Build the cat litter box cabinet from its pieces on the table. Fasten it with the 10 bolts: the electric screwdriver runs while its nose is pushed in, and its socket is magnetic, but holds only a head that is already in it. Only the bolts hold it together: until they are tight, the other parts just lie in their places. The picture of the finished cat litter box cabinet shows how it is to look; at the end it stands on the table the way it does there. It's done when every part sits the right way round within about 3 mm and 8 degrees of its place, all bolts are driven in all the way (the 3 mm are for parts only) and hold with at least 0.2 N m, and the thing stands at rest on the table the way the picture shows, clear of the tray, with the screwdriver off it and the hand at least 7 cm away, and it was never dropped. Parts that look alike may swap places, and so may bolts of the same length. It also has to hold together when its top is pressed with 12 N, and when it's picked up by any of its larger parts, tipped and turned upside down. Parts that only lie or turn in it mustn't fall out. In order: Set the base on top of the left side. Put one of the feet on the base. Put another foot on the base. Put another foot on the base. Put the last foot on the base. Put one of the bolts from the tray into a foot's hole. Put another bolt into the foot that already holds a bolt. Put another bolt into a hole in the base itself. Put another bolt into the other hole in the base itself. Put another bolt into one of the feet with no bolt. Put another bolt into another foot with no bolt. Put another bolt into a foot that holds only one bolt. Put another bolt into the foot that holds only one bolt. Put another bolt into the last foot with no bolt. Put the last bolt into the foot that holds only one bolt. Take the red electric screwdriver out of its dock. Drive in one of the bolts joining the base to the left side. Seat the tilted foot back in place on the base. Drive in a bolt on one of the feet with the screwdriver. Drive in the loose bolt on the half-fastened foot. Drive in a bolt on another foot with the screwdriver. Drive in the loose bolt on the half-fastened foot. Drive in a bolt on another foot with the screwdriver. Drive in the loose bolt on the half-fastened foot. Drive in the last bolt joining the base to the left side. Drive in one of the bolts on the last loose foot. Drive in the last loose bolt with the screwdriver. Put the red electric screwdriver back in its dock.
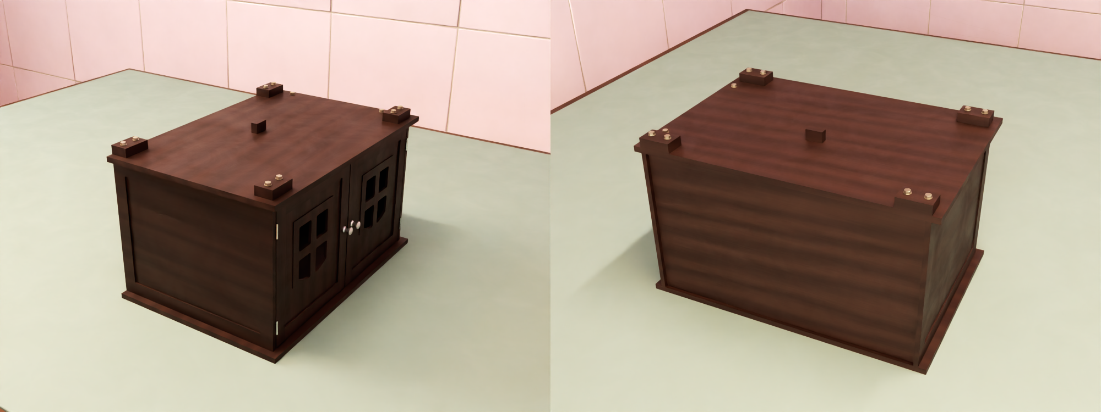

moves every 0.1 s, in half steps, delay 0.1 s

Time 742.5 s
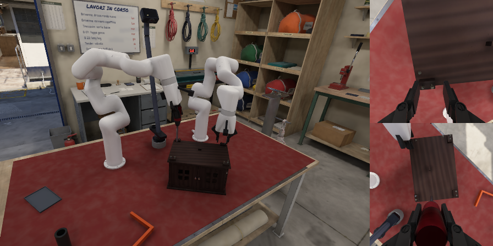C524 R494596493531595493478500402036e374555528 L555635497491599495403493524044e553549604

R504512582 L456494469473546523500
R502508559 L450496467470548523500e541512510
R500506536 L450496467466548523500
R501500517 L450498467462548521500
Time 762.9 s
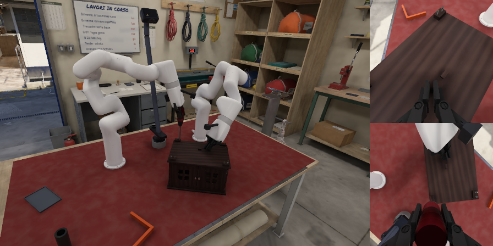C524 R497603506531595493479500402036e373555528 L534640483451580467445501583007e572556601

Re495492468
hold
hold
hold
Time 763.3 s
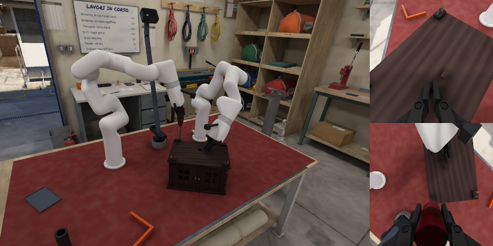C524 R497603506531595493478500402036e373554524 L534640483451580467445501583007e572556601

hold
hold
hold
hold
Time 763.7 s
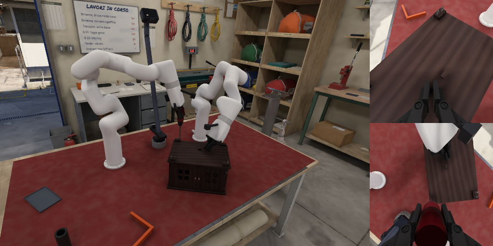C524 R497603506531595493479500402036e373554524 L534640483451580467445501583007e572556601

hold
hold
hold
hold
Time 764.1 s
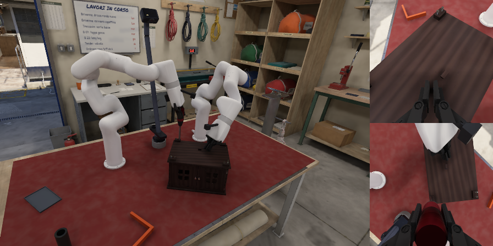C524 R497603506531595493479500402036e373554524 L534640483451580467445501583007e572556601

hold
hold
hold
hold
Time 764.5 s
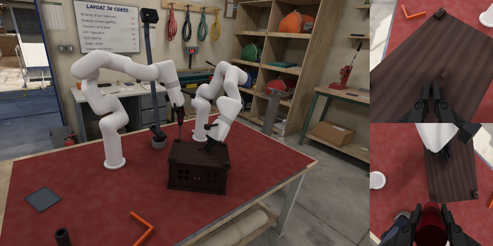C524 R497603506531595493479500402036e373554524 L534640483451580467445501583007e572556601

hold
hold
hold
hold
hold
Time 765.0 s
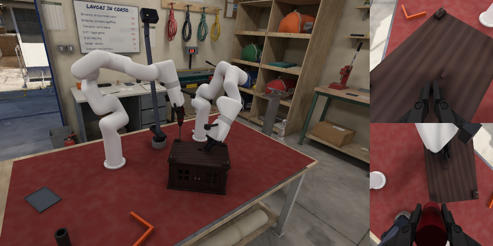C524 R497603506531595493479500402036e373554524 L534640483451580467445501583007e572556601

hold
hold
hold
hold
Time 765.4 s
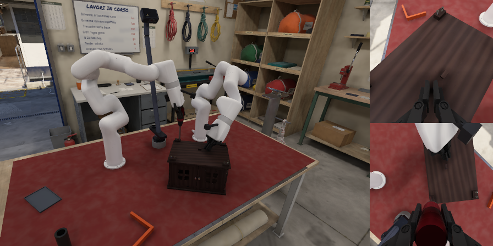C524 R497603506531595493479500402036e373554524 L534640483451580467445501583007e572556601

hold
hold
hold
hold
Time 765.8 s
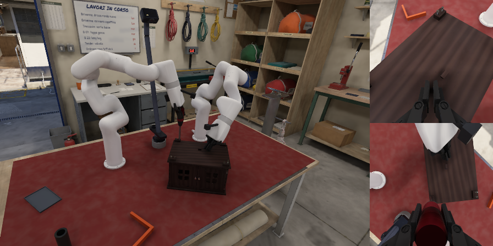C524 R497603506531595493479500402036e373554524 L534640483451580467445501583007e572556601

hold
hold
hold
hold
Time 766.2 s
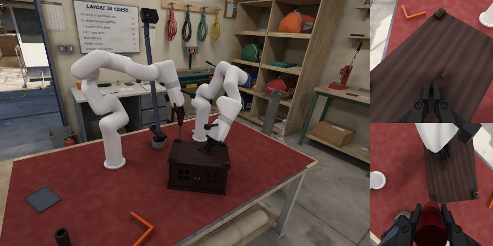C524 R497603506531595493479500402036e373554524 L534640483451580467445501583007e572556601

hold
hold
hold
hold
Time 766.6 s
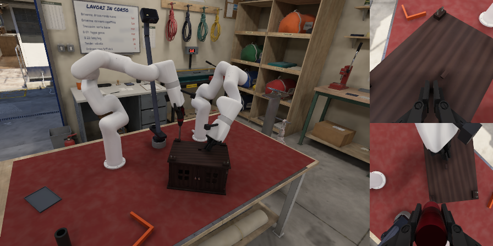C524 R497603506531595493479500402036e373554524 L534640483451580467445501583007e572556601

hold
hold
hold
hold
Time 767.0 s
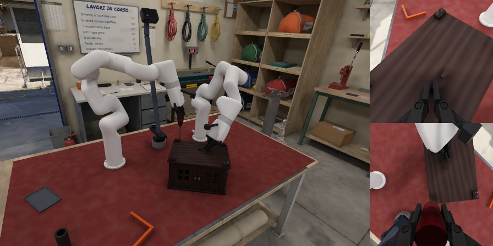C524 R497603506531595493479500402036e373554524 L534640483451580467445501583007e572556601

hold
hold
hold
hold
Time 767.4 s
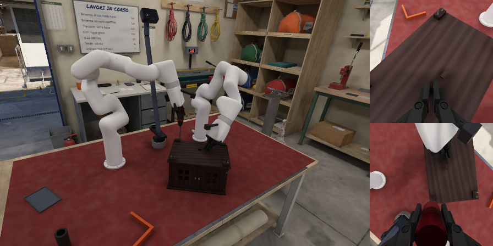C524 R497603506531595493479500402036e373554524 L534640483451580467445501583007e572556601

hold
hold
hold
hold
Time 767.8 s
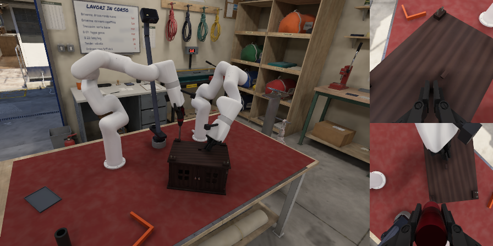C524 R497603506531595493479500402036e373554524 L534640483451580467445501583007e572556601

hold
hold
hold
hold
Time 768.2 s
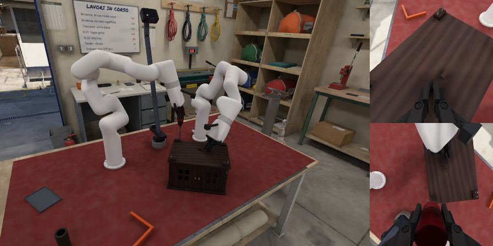C524 R497603506531595493479500402036e373554524 L534640483451580467445501583007e572556601

hold
hold
hold
hold
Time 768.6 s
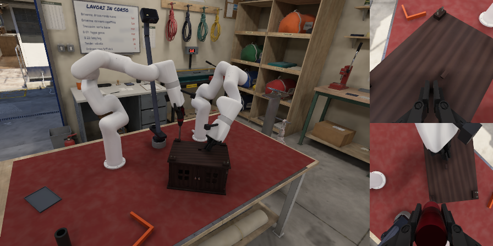C524 R497603506531595493479500402036e373554524 L534640483451580467445501583007e572556601

hold
hold
R498504499
R497488501
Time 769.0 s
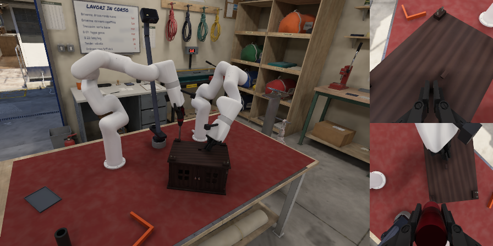C524 R497603506531595493479500402036e373554524 L534640483451580467445501583007e572556601

R498472499
R501460498
R496460499
R480486501
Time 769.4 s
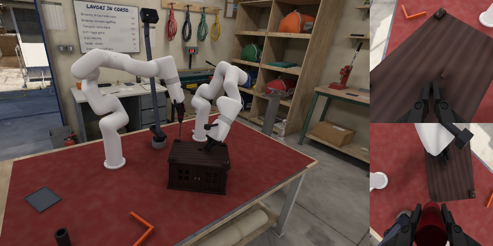C524 R497597506530595494478500402036e373554524 L534640483451580467445501583007e572556601

R471496505
R471500505
R477502502
hold
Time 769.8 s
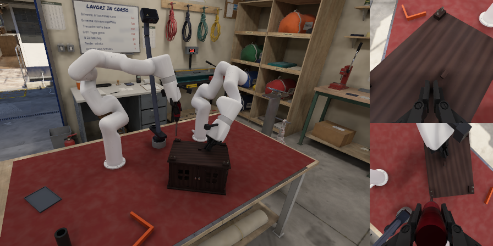C524 R491597507531595494479500402036e368557526 L534640483451580467445501583007e572556601

R497498501
hold
hold
hold
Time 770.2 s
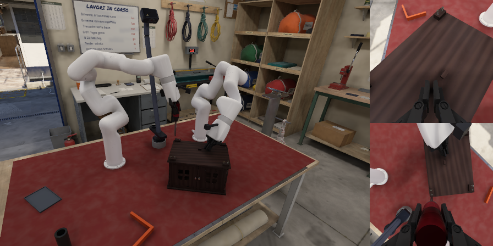C524 R491597507531595494479500402036e368557526 L534640483451580467445501583007e572556601

hold
hold
hold
hold
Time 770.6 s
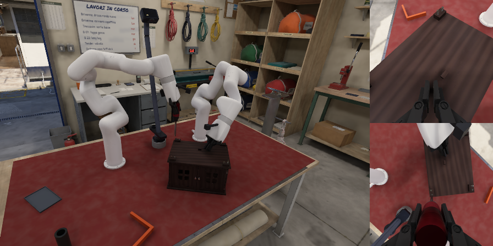C524 R491597507531595494479500402036e368557526 L534640483451580467445501583007e572556601

hold
hold
hold
hold
